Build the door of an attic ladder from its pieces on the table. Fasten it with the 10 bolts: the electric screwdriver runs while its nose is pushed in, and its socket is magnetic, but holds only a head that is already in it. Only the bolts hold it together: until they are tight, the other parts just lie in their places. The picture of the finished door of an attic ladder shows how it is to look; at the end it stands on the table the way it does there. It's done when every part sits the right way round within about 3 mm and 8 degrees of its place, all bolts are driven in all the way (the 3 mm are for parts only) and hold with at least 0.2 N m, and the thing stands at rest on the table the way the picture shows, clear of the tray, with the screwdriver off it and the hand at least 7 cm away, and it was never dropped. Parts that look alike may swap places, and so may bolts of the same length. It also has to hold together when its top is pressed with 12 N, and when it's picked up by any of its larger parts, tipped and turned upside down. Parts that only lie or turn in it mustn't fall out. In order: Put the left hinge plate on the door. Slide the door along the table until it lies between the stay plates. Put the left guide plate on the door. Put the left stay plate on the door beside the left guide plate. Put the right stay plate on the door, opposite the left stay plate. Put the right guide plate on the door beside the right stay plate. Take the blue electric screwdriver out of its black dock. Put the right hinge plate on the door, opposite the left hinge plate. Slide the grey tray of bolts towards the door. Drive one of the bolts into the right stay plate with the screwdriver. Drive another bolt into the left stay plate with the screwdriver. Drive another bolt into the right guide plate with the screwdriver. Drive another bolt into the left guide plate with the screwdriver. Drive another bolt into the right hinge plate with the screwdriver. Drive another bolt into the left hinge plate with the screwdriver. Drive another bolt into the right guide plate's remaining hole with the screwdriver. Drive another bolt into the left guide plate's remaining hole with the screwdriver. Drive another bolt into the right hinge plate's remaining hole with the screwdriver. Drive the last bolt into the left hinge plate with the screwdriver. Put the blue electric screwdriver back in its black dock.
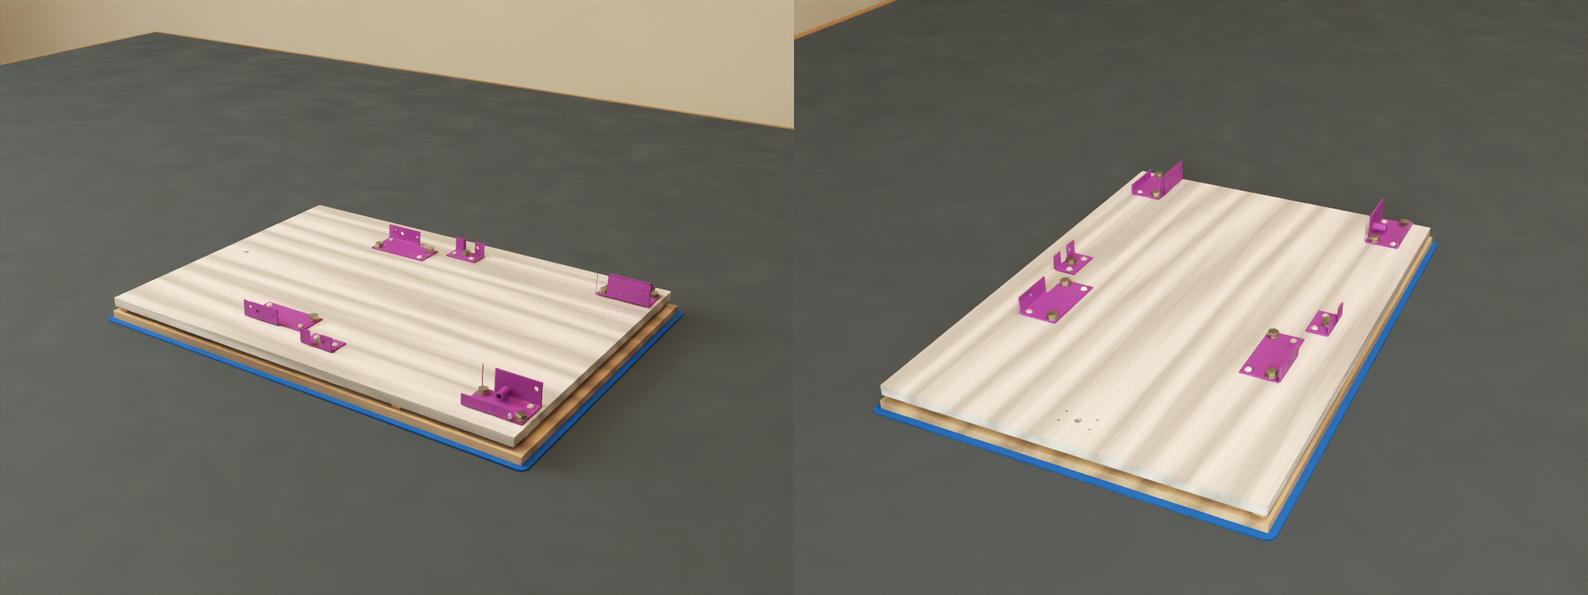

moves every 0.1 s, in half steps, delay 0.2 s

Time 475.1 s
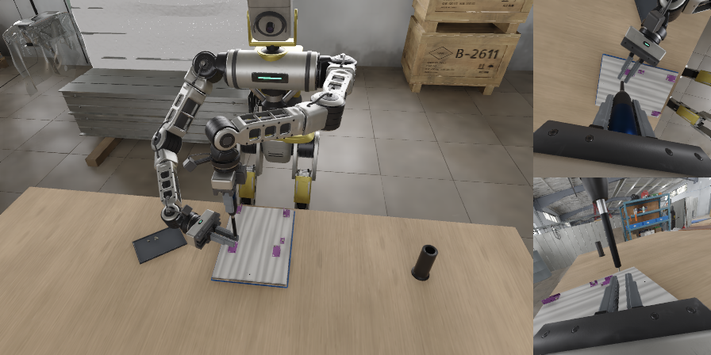C539 R472686411590505457457500410013e407660501 L472651411500600500513500599031e534604447

R483500508 L520498498
R464502517e473492517 L543500497
R441504525507500509500 L571500496
R423504527515500520500 L589500495
R408508525530502537500 L600504496
R401514522544504554500 L600516496
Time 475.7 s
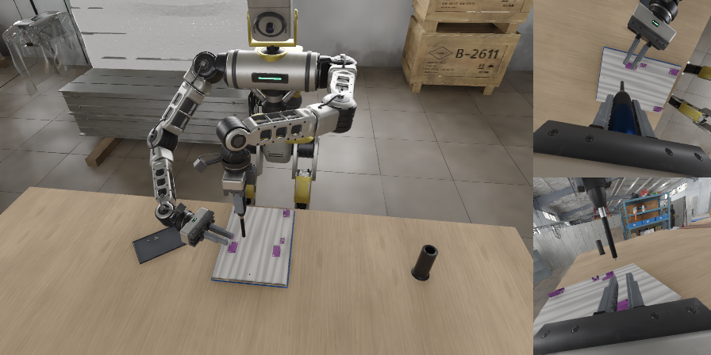C539 R465687414590508457457501410016e401658504 L480651410500600500513500599031e543605445

R394512519550508565500 L576540496
R389514519549510567500 L544564495
R386516520549514567500 L516564498
R386516522548516569500 L504546500
R387512525546518570500 L499522502
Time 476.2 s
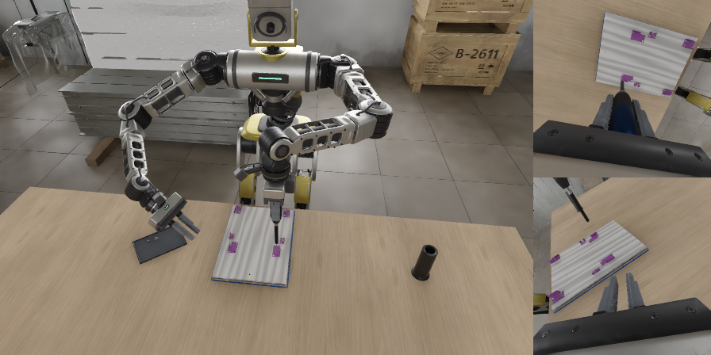C539 R438690420570562466449511415016e383634506 L501659409500600500513500599031e564610444

R387510525541518570500
R395508522535518565500
R410510517528516556500 L500498500
R441518511520510535500
R472526505
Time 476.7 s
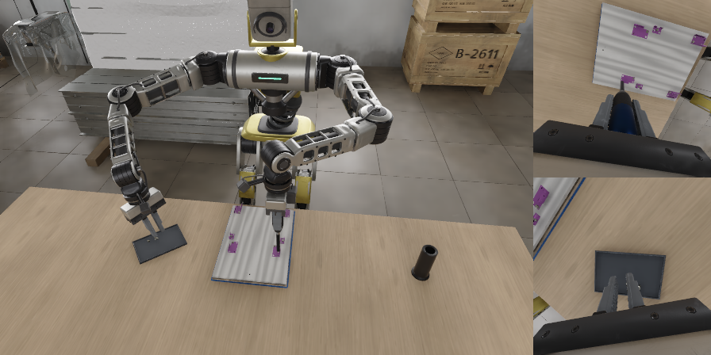C539 R408693427515598491430505429016e383619499 L502666409500600500513500599031e564613444

R492522503
hold
hold
hold
hold
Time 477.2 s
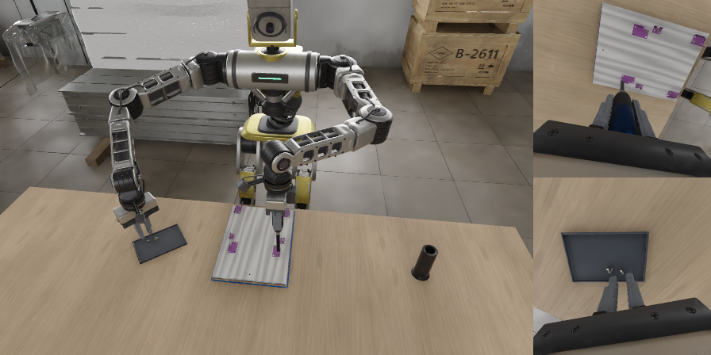C539 R399697429500600500426500432016e385619495 L502666409500600500513500599031e564613444

hold
hold
hold
hold
hold
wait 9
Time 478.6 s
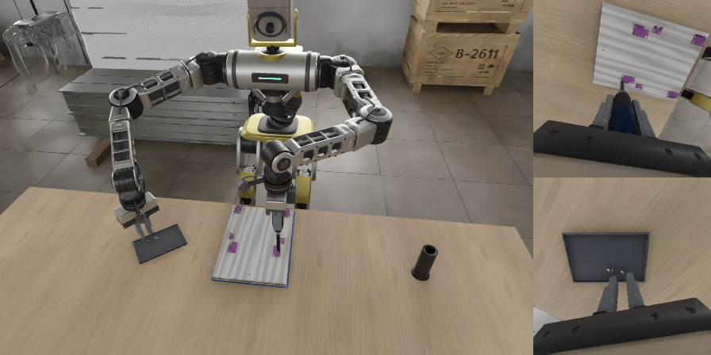C539 R400697428500600500427500432016e385619495 L502666409500600500513500599031e564613444

hold
hold
hold
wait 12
R500504500508498508500 L500504500
R497508501516496518497 L498510499
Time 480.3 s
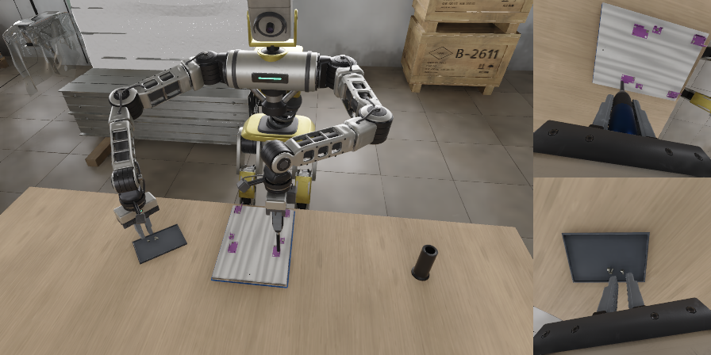C539 R400697428500600500427500432016e385619495 L502666409500600500513500599031e564613444

R498512499523496523508 L498514499
R497514501526496526500 L500512500
R497514501525496524500 L500510500
R499514502520496520497 L500508500
R499518502512498512500 L499506502
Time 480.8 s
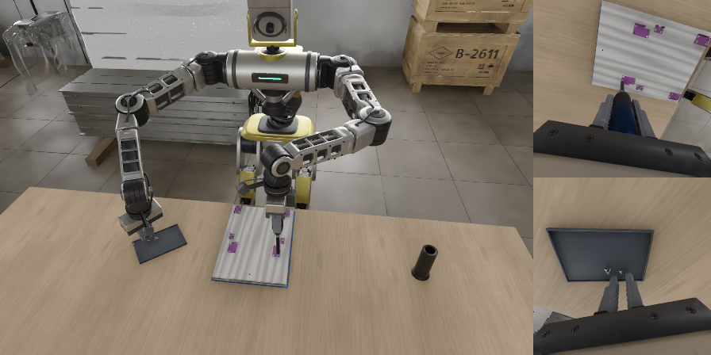C539 R399699429483597517429500430014e393620486 L502669409500600500513500599031e564614444

R499520502 L499508502
R500514500 L499510502
R500506500500500500497 L500510500
R500502500500500500508 L500510500
R500502500500500500497
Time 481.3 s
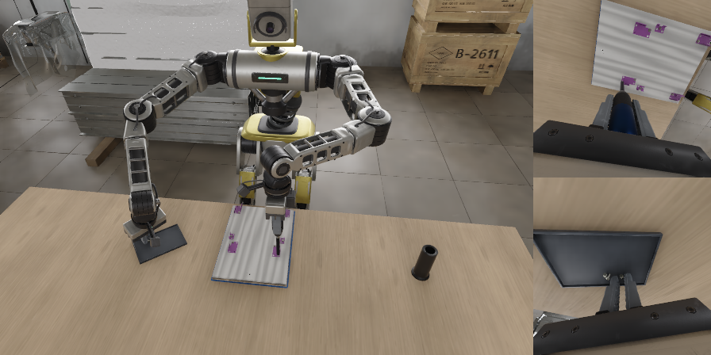C539 R399703429476594524430500429006e399623481 L501670409501600500513500599031e564615444

R500502500500500500497
hold
hold
hold
R501494492
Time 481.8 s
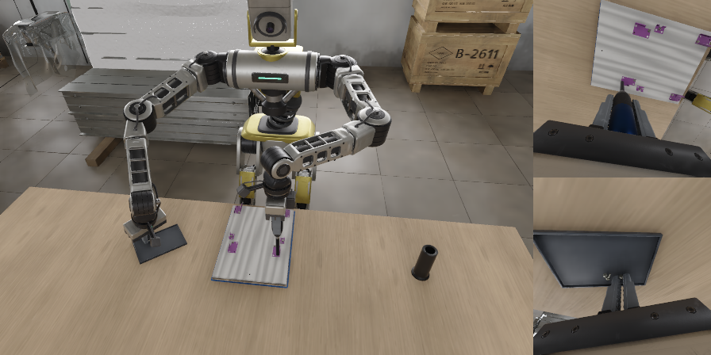C539 R399703429476594524430500429006e399623481 L501671409500600500513500599031e564615444

R504486482
R507490479
R506504485500500500506
R503512493
hold
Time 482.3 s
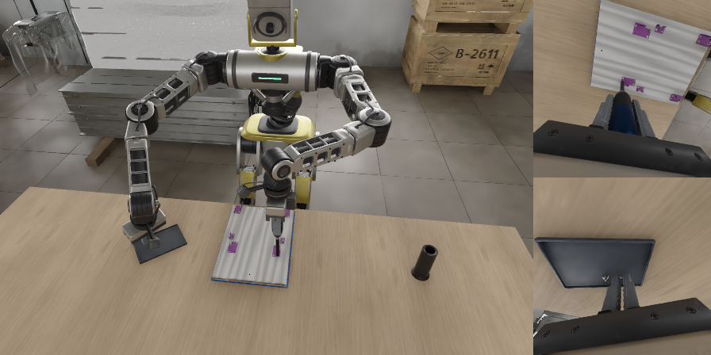C539 R400702426476594524430500429007e402623479 L501671409500600500513500599031e564615444

R500492500496500498500
R498478499493500495500
R496474500484500482500
R497476503472500470500
R496480505468500469500
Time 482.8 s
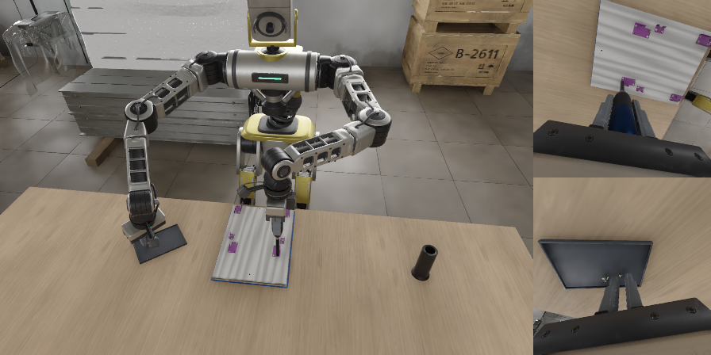C539 R400700425479596521430500429012e401623479 L501671409500600500513500599031e564615444

R498484504474500474500e450486555
R499492502486500483500 Le498506499
Re491496511
Le498506499
Re501494498
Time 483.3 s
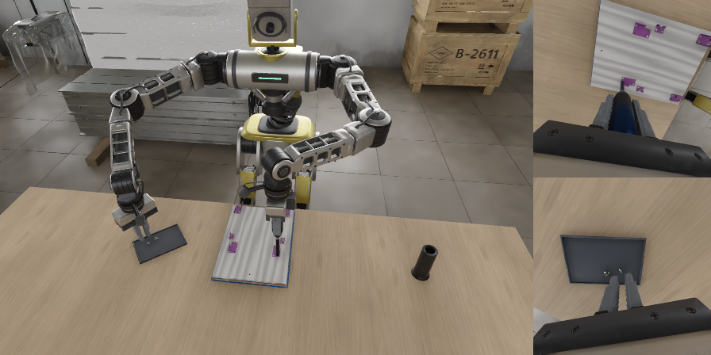C539 R399697426500600500430500429012e387619493 L501671409499600500513500599031e564615444

hold
hold
hold
hold
hold
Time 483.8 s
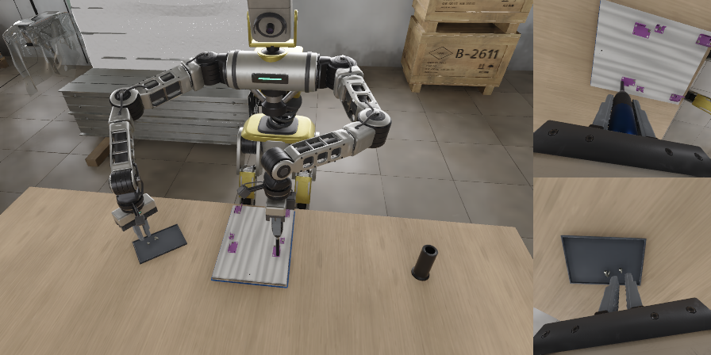C539 R399696426500600500430500429012e387619493 L501671409500600500513500599031e564616444

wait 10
R500502500
R498512504 L500506500
R499526508500500500497 L502510501
R499530508500500500508 L502514501
R498528506 L502516501
R499522502 L502516501
R500520500 L503516499
